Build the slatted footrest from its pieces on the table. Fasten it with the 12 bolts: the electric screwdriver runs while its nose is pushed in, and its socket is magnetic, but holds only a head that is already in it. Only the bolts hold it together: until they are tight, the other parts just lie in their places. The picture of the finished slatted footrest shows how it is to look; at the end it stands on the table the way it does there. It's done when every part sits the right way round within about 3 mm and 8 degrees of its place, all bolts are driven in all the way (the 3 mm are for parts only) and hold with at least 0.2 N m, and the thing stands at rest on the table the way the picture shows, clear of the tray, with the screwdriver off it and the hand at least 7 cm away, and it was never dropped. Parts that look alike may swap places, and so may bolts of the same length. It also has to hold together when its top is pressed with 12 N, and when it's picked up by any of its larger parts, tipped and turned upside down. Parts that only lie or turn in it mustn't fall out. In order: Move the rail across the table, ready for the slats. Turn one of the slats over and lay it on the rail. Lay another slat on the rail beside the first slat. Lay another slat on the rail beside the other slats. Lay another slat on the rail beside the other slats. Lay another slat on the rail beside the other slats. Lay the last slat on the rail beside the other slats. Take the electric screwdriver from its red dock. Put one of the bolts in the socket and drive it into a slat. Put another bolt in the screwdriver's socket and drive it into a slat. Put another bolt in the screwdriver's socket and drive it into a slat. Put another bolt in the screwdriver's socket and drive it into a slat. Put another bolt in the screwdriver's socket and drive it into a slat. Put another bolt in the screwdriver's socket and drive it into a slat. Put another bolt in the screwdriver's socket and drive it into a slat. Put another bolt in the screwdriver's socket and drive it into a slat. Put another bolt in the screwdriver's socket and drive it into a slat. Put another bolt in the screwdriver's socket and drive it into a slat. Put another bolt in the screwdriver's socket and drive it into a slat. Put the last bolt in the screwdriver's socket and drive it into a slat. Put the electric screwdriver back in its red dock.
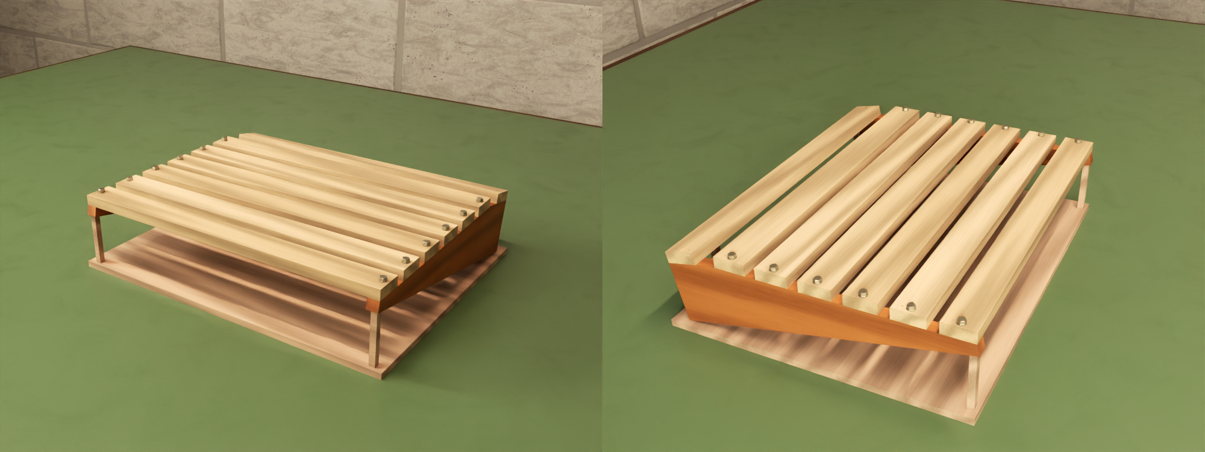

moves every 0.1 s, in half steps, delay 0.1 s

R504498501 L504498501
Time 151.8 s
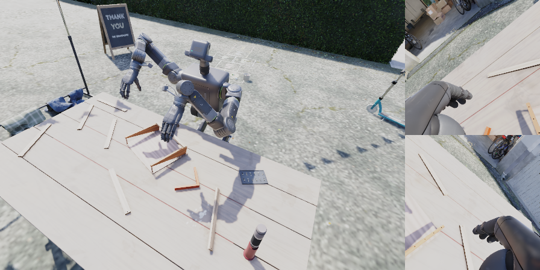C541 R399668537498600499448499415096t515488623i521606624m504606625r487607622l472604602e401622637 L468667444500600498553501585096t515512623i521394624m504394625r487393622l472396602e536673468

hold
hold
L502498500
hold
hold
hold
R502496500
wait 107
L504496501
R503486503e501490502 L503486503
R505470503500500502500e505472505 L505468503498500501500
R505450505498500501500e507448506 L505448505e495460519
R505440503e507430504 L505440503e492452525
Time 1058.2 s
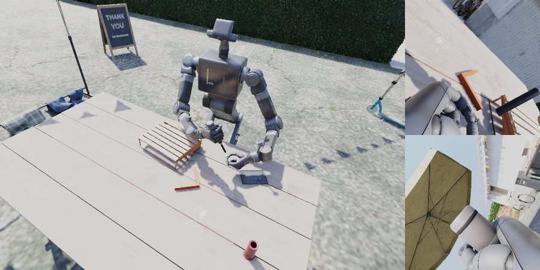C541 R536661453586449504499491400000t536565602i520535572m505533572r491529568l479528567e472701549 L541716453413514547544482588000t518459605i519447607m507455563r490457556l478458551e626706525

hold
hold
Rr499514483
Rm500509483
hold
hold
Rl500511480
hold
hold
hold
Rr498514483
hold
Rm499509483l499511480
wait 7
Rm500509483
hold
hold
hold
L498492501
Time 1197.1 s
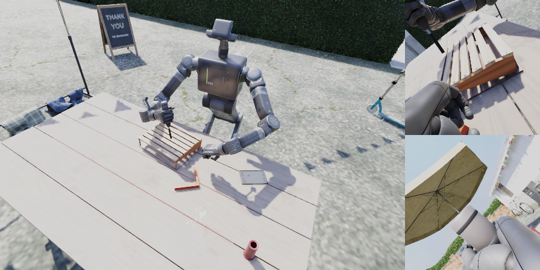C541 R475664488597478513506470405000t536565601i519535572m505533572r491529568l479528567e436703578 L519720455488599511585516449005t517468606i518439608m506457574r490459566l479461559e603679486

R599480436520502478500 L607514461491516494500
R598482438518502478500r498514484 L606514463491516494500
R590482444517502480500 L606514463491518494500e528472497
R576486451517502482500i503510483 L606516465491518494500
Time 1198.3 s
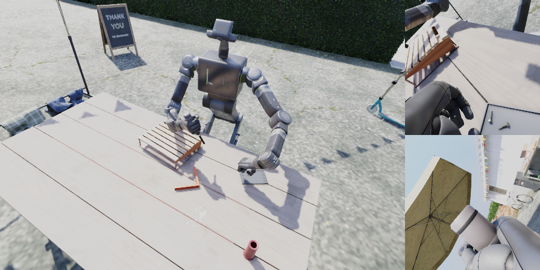C541 R507658465586449504500492400000t537565602i520535572m505533572r491529568l479528567e457707562 L567727439497600501570503429005t517468606i518439608m506457574r490459566l479461559e615671486

Rt498501499
hold
Ri502510483
hold
hold
hold
hold
Rr499514484
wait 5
Ri501511483
Rl499511481
Rr498514484
Rt498502499
Rt498503499
Rt497503499
hold
Rt497504499
Rt497504498
Ri502510483
Rt497505497l500511480
Ri503510483
hold
Rt498503498 L501500502500502500500t500499500
Rt499502499 L505506505500504500500
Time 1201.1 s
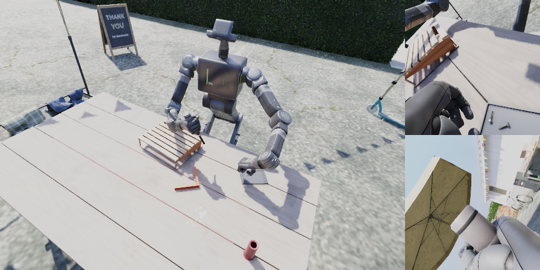C541 R507658465586449504500492400000t535564602i519535572m505533572r491529568l479528567e457707562 L567727438497600501570503429005t517468606i518439608m506457574r490459566l479461559e615671486

L510514509502508500500
Rt499502499 L517524513503514503500
L521532514503516503500
L521536514503516503500
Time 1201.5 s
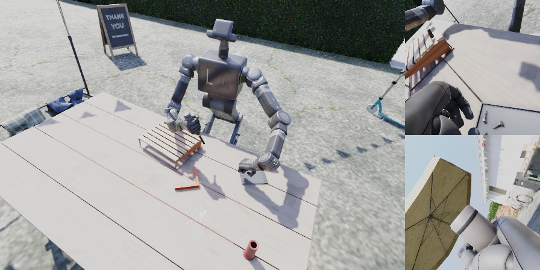C541 R507658465586449504500492400000t536563603i520535572m505533572r491529568l479528567e457707562 L569731440496600503565505424004t517467606i518439608m506457574r490459566l479461559e614673487

Rt498502499 L517534513503512503500
L510526511501508502500
L505516505500504500500
L501508502500502500500
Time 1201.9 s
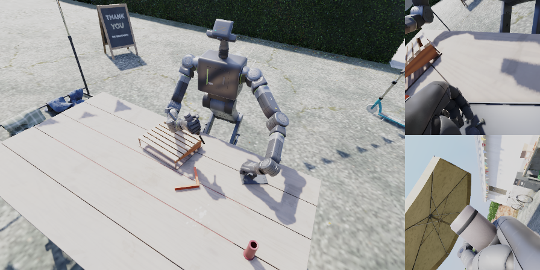C541 R507658465586449504500492400000t536563603i520535572m505533572r491529568l479528567e457707562 L573737442494600505559507420004t517467606i518439608m506457574r490459566l479461559e613675487

hold
L499498504
hold
hold
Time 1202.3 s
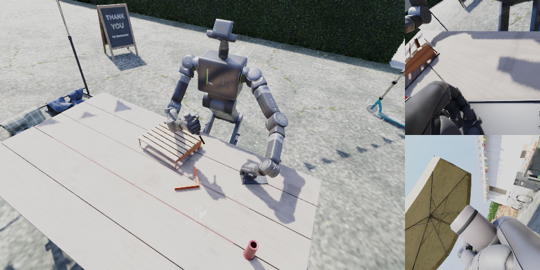C541 R507658465586449504500492400000t536563603i520535572m505533572r491529568l479528567e457707562 L573739442494600505558508419004t517467606i518439608m506457574r490459566l479461559e612675487

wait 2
Ri502511483 L500498502
L500500502
L500502502
L500504502
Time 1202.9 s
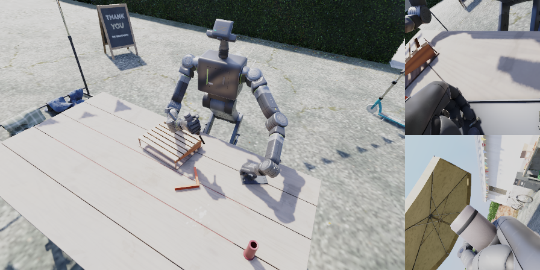C541 R507658465586449504500492400000t536563603i520535572m505533572r491529568l479528567e457707562 L573739442494600505558508419004t517467606i518439608m506457574r490459566l479461559e611675487

L499504504
L499504504
L499506504t500501501
hold
hold
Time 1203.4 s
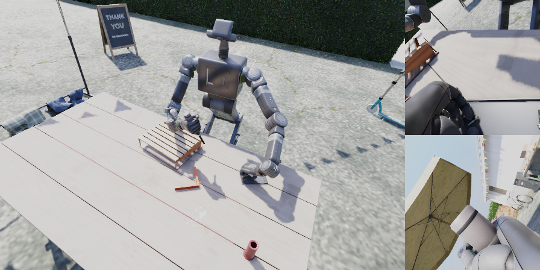C541 R507658465586449504500492400000t536563603i520535572m505533572r491529568l479528567e458707562 L573740442494600505558507419004t517467605i518439607m506457574r490459566l479461559e611675487

Lt500498500i500503499m500500499r500500499l500500499
L499504504t501496499i501505498m500500497r500500497l501500497
L499502504t501495499i501505498
Li501504499m500500497r500500497
Lt500497500m500500497r500500497l501500498
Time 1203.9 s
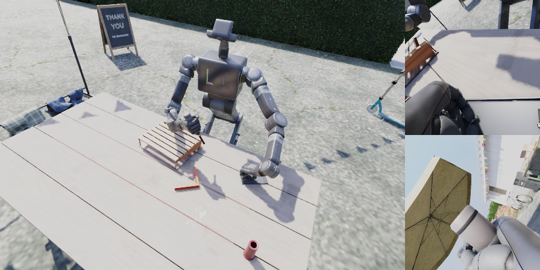C541 R507658465586449504500492400000t536563603i520535572m505533572r491529568l479528567e458707562 L573740442494600505558507419000t518463604i519443606m506457571r490459563l479461557e611676487

L499502504t500498500i500502500m500500497l500500498
Lt500498500i500502500m500500497r500500497l500500498
L501504504t500498500i500502500m500500497l500500498
Li500502500m500500497r499499497l500499498
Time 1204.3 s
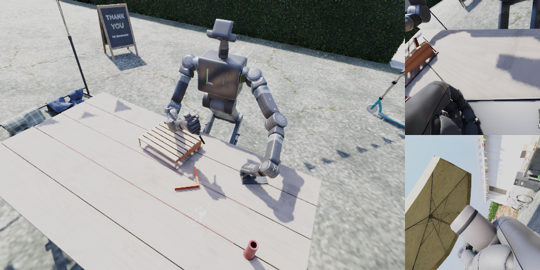C541 R507658465586449504500492400000t536563603i520535572m505533572r491529568l479528567e458707562 L573740442494600505558508419000t518460603i519445605m506457567r491459560l479461554e611676487

L501504502t500498500m500500497l500499498
Li500503500m500499498r500499498
Ri501511484 Lm500499498r500499498l500499499
Ll500499499
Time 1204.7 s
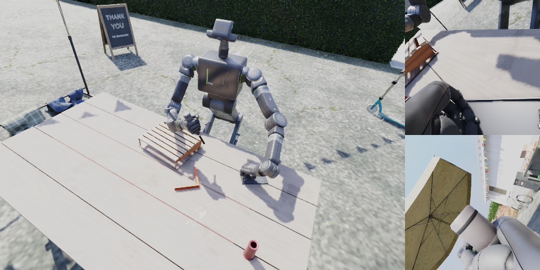C541 R507658465586449504500492400000t536563603i520535572m505533572r491529568l479528567e458707562 L573740442494600505558508419000t518460604i519446605m506456564r490458557l479460552e611676487

L501502502t500497500m500499499r500499499
Lr500499499l500499499
Rt498503499
Rt497503499 Lt501497499i501504499
Rt497504498
Ri502511483r499514483l499510480
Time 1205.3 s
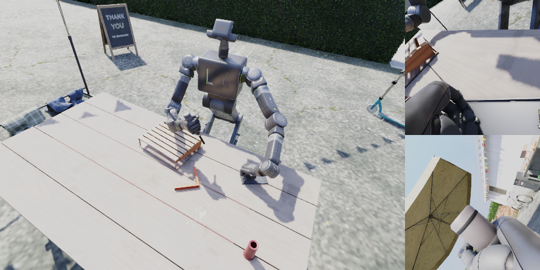C541 R507658465586449504500492400000t535564603i519535572m505533572r491529568l479528567e458707562 L573740442494600505558508419000t518459604i519446606m506455563r490457556l478458551e611676487

hold
Rt497504498 Le473548516
Rt497505497
Lt500496499
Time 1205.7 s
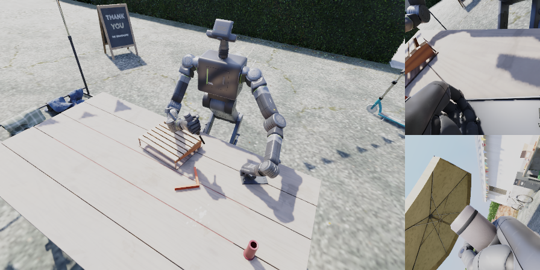C541 R507658465586449504500492400000t535564603i519535572m505533572r491529568l478528567e458707562 L573740442494600505558508419000t518460604i520446606m506455563r490457556l478458551e608680488

Rm501509486
Rt497505497i503510483 L501504504
hold
Rt498504498
Rt499502499l500511479 L501502504
Rt499501500 L501494504
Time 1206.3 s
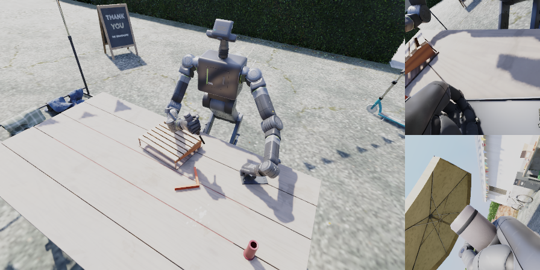C541 R507658465586449504500492400000t535564602i520535572m506533572r492529568l479528567e458707562 L573740442494600505558508419000t518460605i520446606m506455563r490457556l478458551e607681488

Rm500509486 L501486504
L499472504500498500500i500505498
Rr498514484 L499458506502494500500
R499496504 L491450510506486500500t501496498
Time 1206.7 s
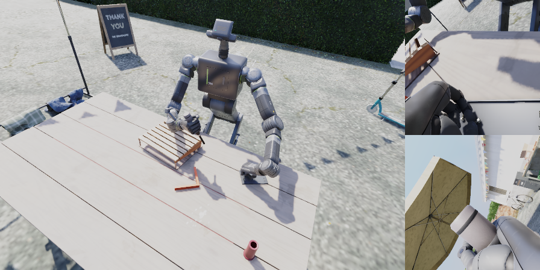C541 R507658465586449504500492400000t536563603i520535572m506533572r492529568l479528567e457707562 L573737442494600506559508420000t518459605i519446607m506455563r490457556l478458551e610681489

L482454514511476499500e520490503
Rm499510486 L470464521517464498500
L465478526523452500500
L457488531529442499500
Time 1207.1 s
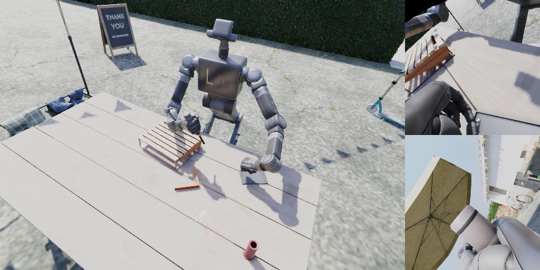C541 R507658465586449504500492400000t536563603i520535572m506533572r491529568l479528567e458707562 L569729444494599511570512430000t518459605i519446607m506455563r490457556l478458551e613680490

L455490532531440500500e528526528
L455492530531440500500
L459494525535442501500
L462494521539444501500
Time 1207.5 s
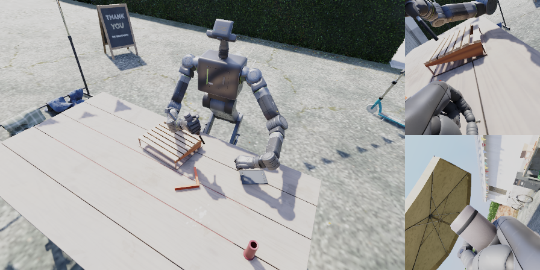C541 R507658465586449504500492400000t536563603i520535572m505533572r491529568l479528567e458707562 L559727450486594529593523472000t518459605i519446607m506455563r490457556l478458551e619686497

L465496518540446504500i501505497
Ri502511484 L468498519542448504500
R501496502l500511480 L471498517544448505500
R506496501 L471496515546450505500
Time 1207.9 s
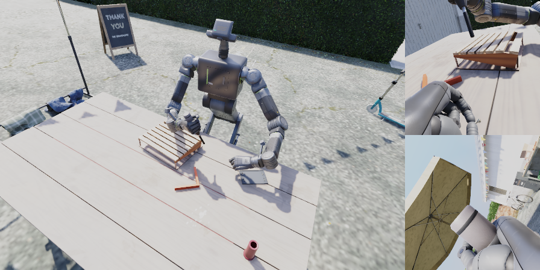C541 R507658465586449504500492400000t536563603i520535572m505533572r491529568l479528567e458707562 L552727453470583547595527514000t518459605i519446607m506455563r490457556l478458551e622692503

R513498497m500509486 L474494514546450507500
R525500492e512496486 L479494511547452510500
R538502487 L484494508549454510500
R550500482 L489492503551456511500
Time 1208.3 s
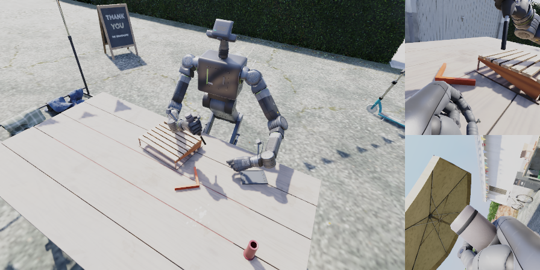C541 R509658464586449504500492400000t536563603i520535572m505533572r491529568l479528567e459707561 L547726455451566556585521549000t518459605i519446607m506455563r490457556l478458551e625695508

R555502477 L492490500552460513500
R555500477e538490472 L495490497552460515500
R555502477e527486474 L495488497552460515500t500495498
R557502479e517482471 L494484500548464514500
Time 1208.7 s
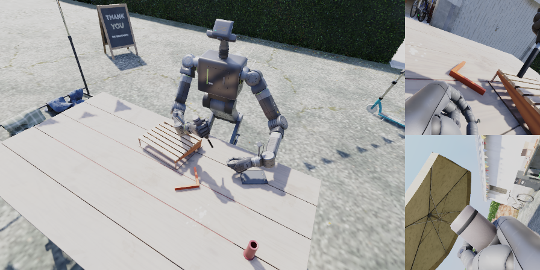C541 R520659459586449504500492400000t536563603i520535572m505533572r491529568l479528567e467706556 L545724454429540558565505576000t518459605i519446607m506455563r490457556l478458551e628698515

R559506480e516480471 L492480500542468513500
R554504481e515478473 L489476501531476508500e511506523
R547502485e517480475 L490474500519484505500
R534500488m501510486e511484480 L489476501510492502500
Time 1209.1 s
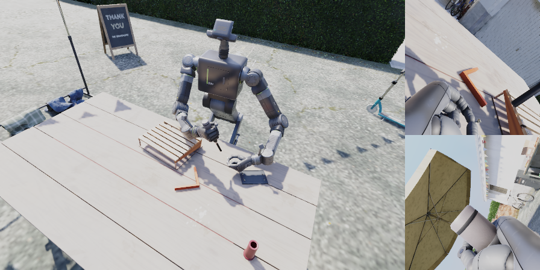C541 R531661455586449505500491400000t536563603i520535572m505533572r491529568l479528567e471702551 L543720453415517549547485587000t518459606i519446607m506455563r490457556l478458551e631700521

R524498494 L491480502
R511496497e502492490 L493486502
Ri501511483 L498492501500500500500
hold
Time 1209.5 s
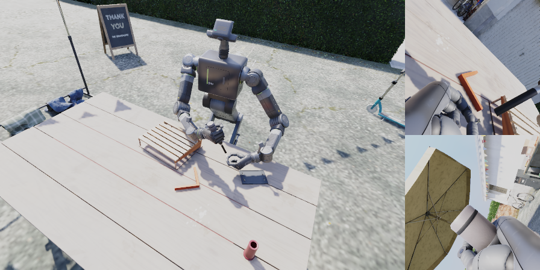C541 R537661452586449504500492400000t536563603i520535572m506533572r491529568l479528567e473700548 L542716453413514547544482588000t518459606i519446607m506455563r490457556l478458551e632699521

hold
R501496504m500509486
Rt498503498l499511480
Rt498504498
Ri502511483
Rt497504498
Rt497504498m499510486
hold
Rt498503498
Rt499502499
Rl500511480
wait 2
Ri503511483m500509486
Rt498503499
hold
Rt498502499
